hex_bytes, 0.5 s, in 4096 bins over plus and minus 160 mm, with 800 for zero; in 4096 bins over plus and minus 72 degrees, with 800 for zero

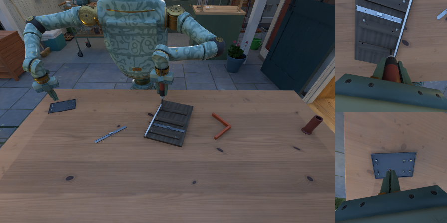R -659 622 757, 8 100 -2, 86 -6 51, 2. L -24 538 714, 0 100 0, -96 0 27, 32. Base. Camera 690, 1 69 72, 100 -1 0

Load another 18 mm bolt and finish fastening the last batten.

5C9A327AA76F6BF437FFF800800800800800800CDA800800800
